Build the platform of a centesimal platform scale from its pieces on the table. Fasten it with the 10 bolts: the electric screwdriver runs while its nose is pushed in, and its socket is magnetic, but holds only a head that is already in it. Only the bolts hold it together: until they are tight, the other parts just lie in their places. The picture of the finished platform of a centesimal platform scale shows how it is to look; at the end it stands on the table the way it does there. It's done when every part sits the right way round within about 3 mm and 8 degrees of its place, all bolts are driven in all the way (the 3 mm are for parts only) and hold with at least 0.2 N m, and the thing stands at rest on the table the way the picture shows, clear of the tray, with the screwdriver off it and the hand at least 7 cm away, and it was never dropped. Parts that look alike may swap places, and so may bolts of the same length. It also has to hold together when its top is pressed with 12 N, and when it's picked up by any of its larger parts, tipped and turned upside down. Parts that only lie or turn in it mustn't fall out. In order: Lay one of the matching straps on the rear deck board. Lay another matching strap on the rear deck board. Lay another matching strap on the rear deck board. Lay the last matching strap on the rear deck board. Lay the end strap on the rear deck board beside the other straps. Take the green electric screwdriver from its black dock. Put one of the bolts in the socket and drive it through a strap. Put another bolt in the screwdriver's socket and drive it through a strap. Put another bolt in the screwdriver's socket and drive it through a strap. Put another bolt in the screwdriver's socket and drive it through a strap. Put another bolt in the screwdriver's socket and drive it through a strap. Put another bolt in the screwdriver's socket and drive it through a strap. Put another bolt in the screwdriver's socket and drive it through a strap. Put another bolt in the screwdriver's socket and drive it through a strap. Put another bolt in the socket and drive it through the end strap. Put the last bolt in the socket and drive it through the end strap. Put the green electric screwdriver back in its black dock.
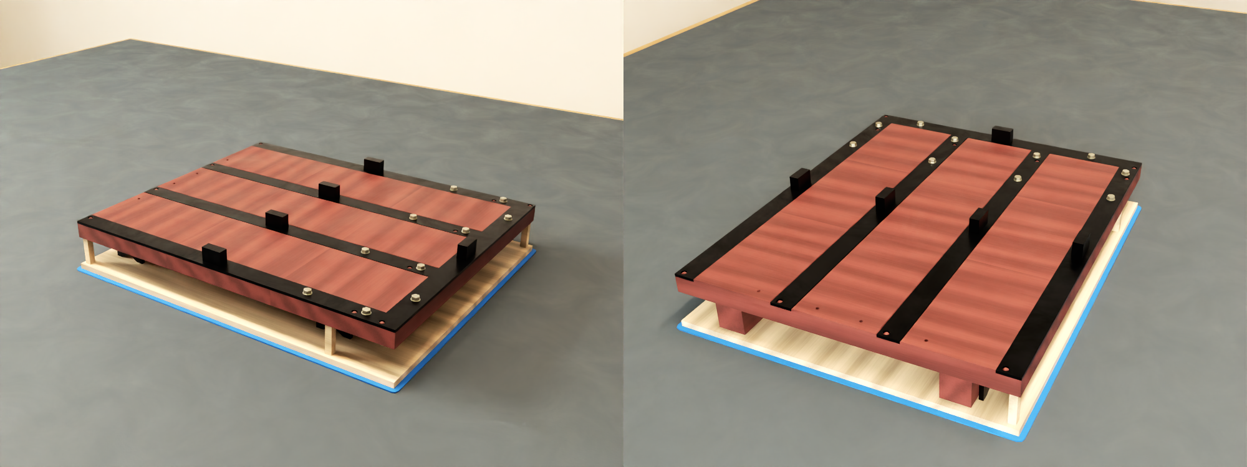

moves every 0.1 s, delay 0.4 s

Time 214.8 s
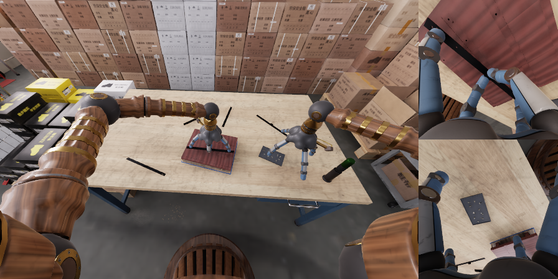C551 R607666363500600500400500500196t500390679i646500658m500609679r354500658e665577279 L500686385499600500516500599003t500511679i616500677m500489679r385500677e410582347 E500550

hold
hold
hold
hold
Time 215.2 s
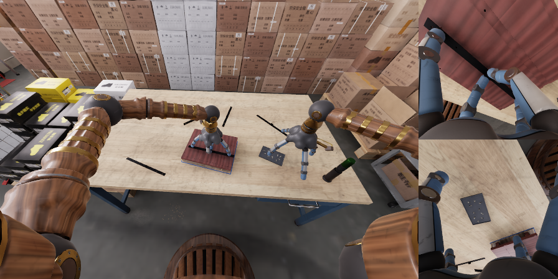C551 R607666363500600500400500500196t500390679i646500658m500609679r354500658e665577278 L501689385500600500527500596003t500511679i616500677m500489679r385500677e410583347 E500550

hold
hold
hold
Lm500515490
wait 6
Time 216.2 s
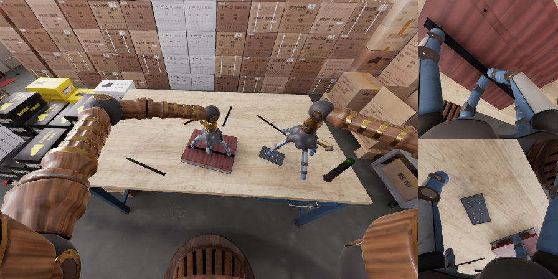C551 R607666363500600500400500500196t500390679i646500658m500609679r354500658e665577278 L501689385500600500527500596003t500511679i616500677m500489678r385500677e410583347 E500550

hold
hold
hold
hold
hold
hold
hold
hold
hold
hold
hold
hold
hold
hold
Lm501515491
hold
hold
Lm500515491
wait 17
L499500499
L499503499
L498506499500501500500
L498506499
L498504499
hold
Lt500494497m500509495
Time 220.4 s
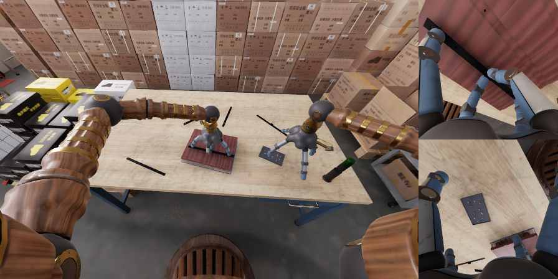C551 R607666363500600500400500500196t500390679i646500658m500609679r354500658e665577278 L501690385500600500527500596003t500511679i616500677m500489678r385500677e410584347 E500550

Lt500499499m500502499
Lt500501500m500499500
Lt500502500m500499500
Lt500502500
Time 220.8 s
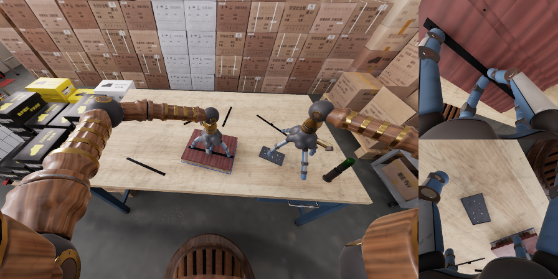C551 R607666363500600500400500500196t500390679i646500658m500609679r354500658e665577278 L501692385500600500528500596002t500511679i616500677m500489678r385500677e410585347 E500550

hold
Lt500504500m500497499
hold
Lt500504501m500497500
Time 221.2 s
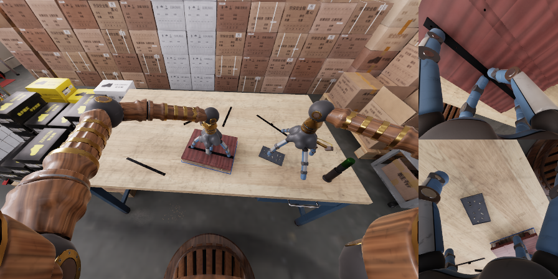C551 R607666363500600500400500500196t500390679i646500658m500609679r354500658e665577279 L501692385500600500528500596005t500512679i616500677m500487679r385500677e410585347 E500550

Lm500499500
hold
Lm500501500
L500500500
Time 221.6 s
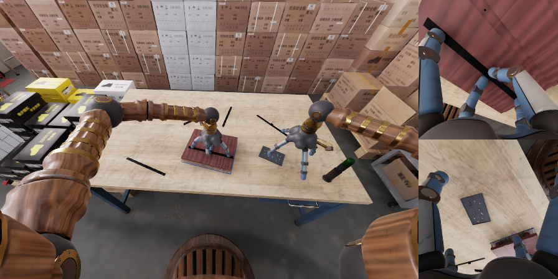C551 R607666363500600500400500500196t500390679i646500658m500609679r354500658e665577279 L501692385499600500528500596010t500515678i616500677m500485678r385500677e410585347 E500550

L500500502
L500500502t500503501i502500499r498500499
L500500501t500502501i507500497r493500497
L500500501
L500499502t500503502
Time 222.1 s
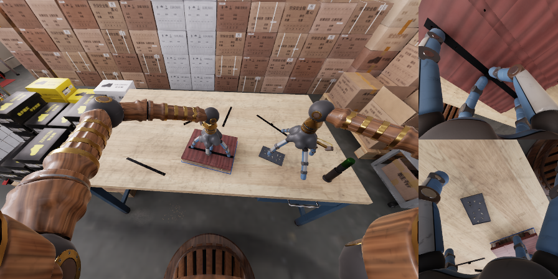C551 R607666363500600500400500500196t500390679i646500658m500609679r354500658e665577279 L501692386500600500528500596012t500516679i616500677m500485678r385500677e411585347 E500550

Lr498500499
Li501500499m500501500
Lt500503501m500500501
L498498498m500501500
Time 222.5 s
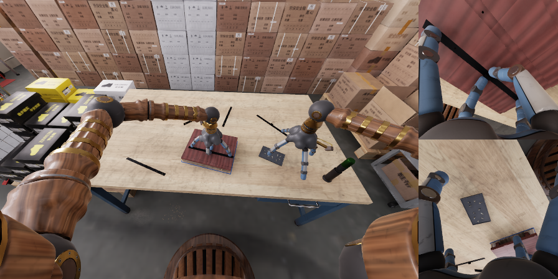C551 R607666363500600500400500500196t500390679i646500658m500609679r354500658e665577279 L501692386499600500528500596012t500515678i622500675m500484678r379500674e411585347 E500550

L498493496t500506501i508500495m500497499r492500495
L498485497t500503500i515500490m500497499r485500490e500490501
L498479498i516500489m500496500r484500489
L499478499t500501499i513500491m500495501r487500491
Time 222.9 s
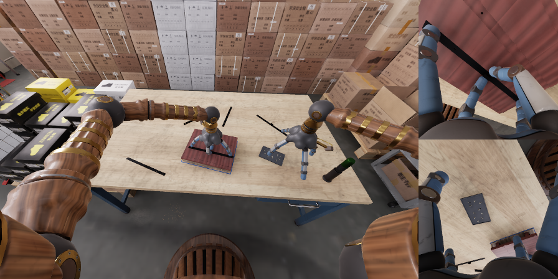C551 R607666363500600500400500500196t500390679i646500658m500609679r354500658e665577279 L501692386499600500528500596015t500518680i623500674m500483679r378500674e411585347 E500550

L499480499t500503499i509500493m500495500r492500494
L499483499i506500495r494500495
L499489499m500498500r495500496
Li502500498
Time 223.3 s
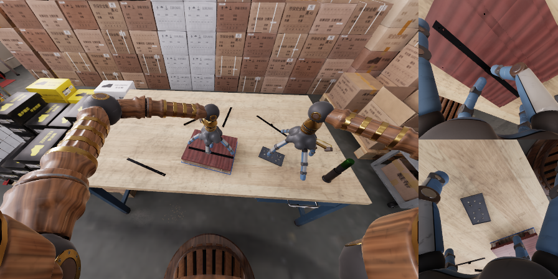C551 R607667363500600500400500500196t500390679i646500658m500609679r354500658e665578279 L501686386499600500527500596021t500521680i637500664m500480678r363500664e410582347 E500550

hold
hold
L499499499
hold
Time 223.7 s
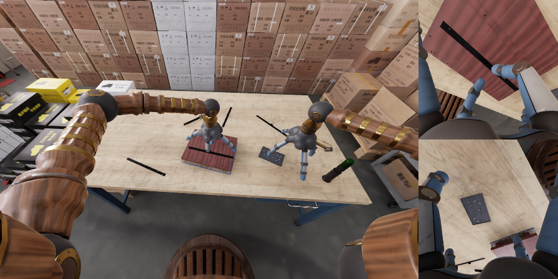C551 R607667363500600500400500500196t500390679i646500658m500609679r354500658e665578279 L501680386500600500528500596028t500524679i645500658m500476679r354500658e409579347 E500550

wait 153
R499497499t500503500m500498500 L499498499500499500500
R501489499t500503501m500496501 L497490498500496500500
R506479498t500511503i495500504m500484504r505500504 L494484496501492500500e496490500
R518474496500499500500t500520504i492500506m500471506r508500506 L489487493501482500500
R530474494500498500500t500521504i492500506m500468505r508500506 L484494491500473500500
R537474493500498500500t500522502i492500506m500467502r508500506 L482500490499469500500e485502495
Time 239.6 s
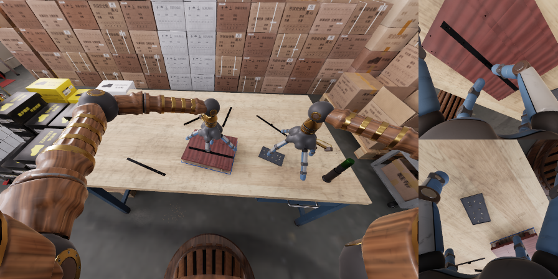C551 R607666363500600500400500500196t500392679i646500658m500608679r354500658e665577278 L501680386499600500526500597028t500524679i645500658m500476679r354500657e408578347 E500550

R540474492500497500500t500514500i492500506m500478499r508500506 L481503491499468500500
R542477493500497500500t500513498i492500505m500483497r508500505e505485479 L481504490500468500500
R543480493500498500500t500524494i492500505m500467485r508500505 L480503490500468500500
R544486493500498499500t500506495i512500491m500507495r488500491 L480504490500468500500
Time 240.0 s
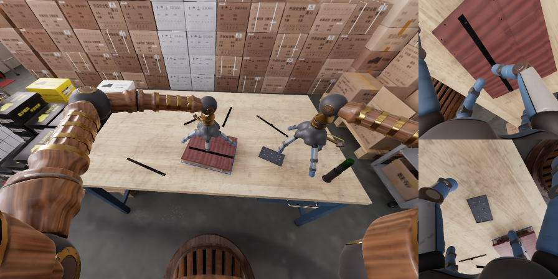C551 R615657362500600500400500498153t500411683i639500663m500583685r361500663e667572273 L497675384499600501501499600028t500524679i645500658m500476679r354500657e403576346 E500550

R544491492500498499500t500487497i517500488m500507498r483500488 L481505490500469500500
R545493492500498500500t500486500i515500489r485500489e502496486 L482503492500469500500e485506494
R545496491500497500500t500499500m500500501 L481504491499468500500
R545497492500497499500t500512500m500496501 L481504491499468500500
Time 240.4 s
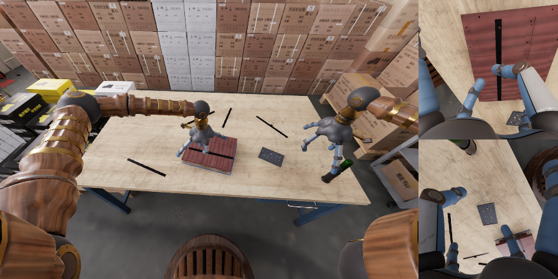C551 R634649359500600500400500494100t500433682i629500669m500552681r371500669e670568261 L488679380499600500452499588029t500524679i645500658m500476679r354500657e395579343 E500550

R546498493500498499500t500512500m500493500e501499493 L481503491500468500500e485506491
R545500492500498499500t500512500m500489500 L480505490500468500500
R544500492500498499500t500512500m500487500 L480505491500468500500
R545500492500498499500t500512500m500488500e500502498 L481504491499468500500e486509489
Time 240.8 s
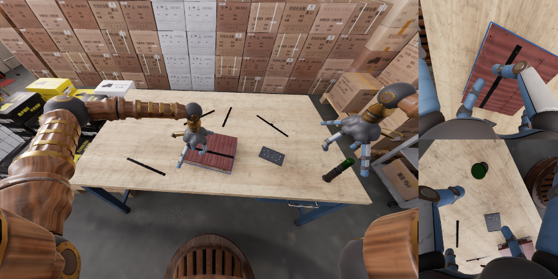C551 R654644356499600500401499489114t500426679i646500658m500559679r354500658e671564253 L481678376499600500416500555029t500524679i645500658m500476679r354500657e387579339 E500550

R545501491500498499500t500513500m500487500 L481504491499468500500
R543509492500498499500t500513500m500487500 L482505491500469500500
R537518493500497499500t500513500m500487500e500511504 L482505491500470500500e487509489
R524524496t500513500m500487500 L484503492500474500500
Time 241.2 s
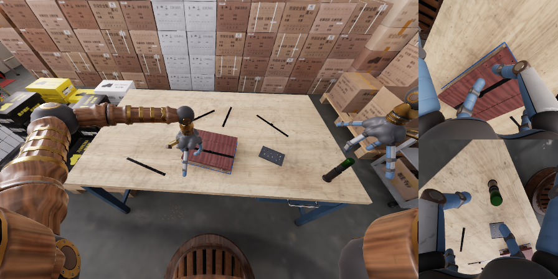C551 R675644354499600500401499486087t500442679i646500658m500548679r354500658e672565249 L472680372500600500400500507029t500524679i645500658m500476679r354500657e379583333 E500550

R511526499501498498500t500513500m500494500 L487502493500479500500
R502522500t500513499m500494499 L490502495500484500500
R499515499t500503498i499500501m500493497r501500501 L492502496499488500500
R498507499500500499500t500509495i495500504m500481491r505500504 L496500497499494500500
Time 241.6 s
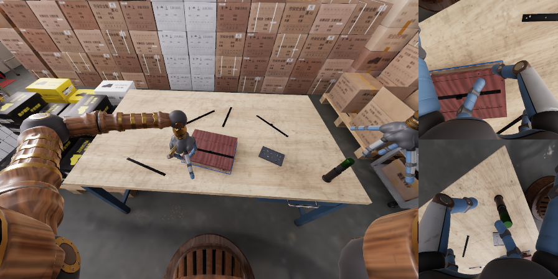C551 R695649350499600499402499481051t500461679i646500657m500531679r354500658e672569250 L464683369500600500411500455029t500524679i645500658m500476679r354500657e370588326 E500550

Rt500516491i493500506m500472484r507500506
Rt500521488i492500506m500470480r508500506
Rt500514492i492500506m500481487r508500506
Rt500505498i492500506m500495497r508500506 L499500499
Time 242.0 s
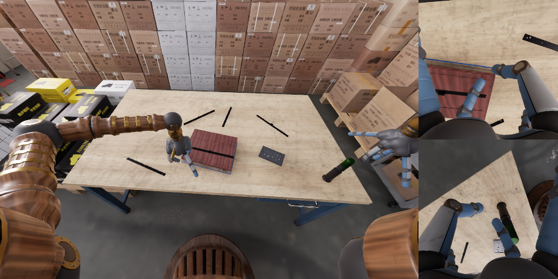C551 R697658350500600500402500480032t500473678i646500658m500524679r354500658e672573250 L460684367500600499423500437029t500524679i645500658m500476679r354500657e368590323 E500550

Rt500502499i492500505m500499500r508500505
Rt500491507i511500491m500523513r489500491
B500500501
Ri512500491r488500491 B504499508
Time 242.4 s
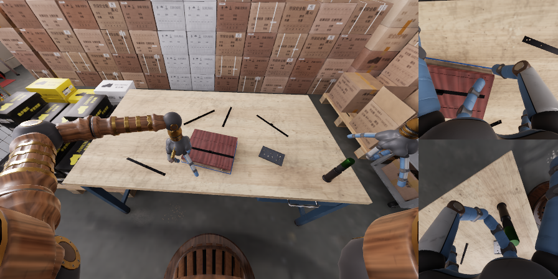C551 R697659350500600499402500480000t500487670i637500665m500500665r363500665e672574250 L460684367500600499423499436029t500524679i645500658m500476679r354500657e368590323 E500550

Ri505500496r495500496 B511497522
Rm500503501 B519495537
L499502502500500500500 B526494550
B531494559
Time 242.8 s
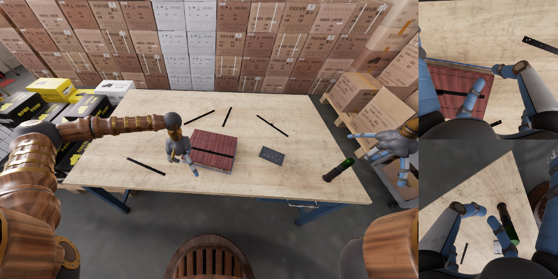C551 R697659350500600499402500480017t500480677i641500661m500516676r359500661e672574250 L460684367500600499423499436029t500524679i645500658m500476679r354500657e368590323 E500550

Rt500499500 B534494566
L498498498 B535493569
B534493569
B532494564
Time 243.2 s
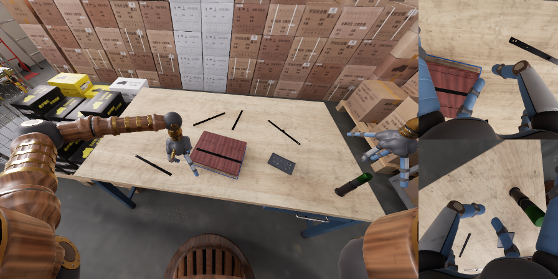C550 R697659351500600500402500480026t500478678i646500657m500523679r354500657e671574252 L460684368500600499423499436029t500524679i645500658m500476679r354500657e368590325 E500550

B528494556
B522495544
B515496531
B507498515
